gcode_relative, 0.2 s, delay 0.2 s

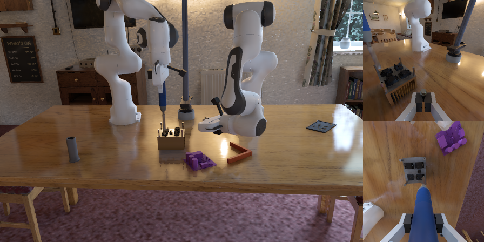R 436 -56 285, -1 0 -100, 100 0 -1, 32. L 399 134 127, -64 -76 -13, -77 64 1, 3. Camera 1678 177 585, -93 -12 -34, -11 99 -4

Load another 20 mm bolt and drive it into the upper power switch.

T1 G91 G1 X-9.4 Y39.6 Z11.0 A0.0 B0.0 C0.0 S0.0
T2 G91 G1 X0.0 Y0.0 Z0.0 A0.0 B0.0 C0.0 S0.0
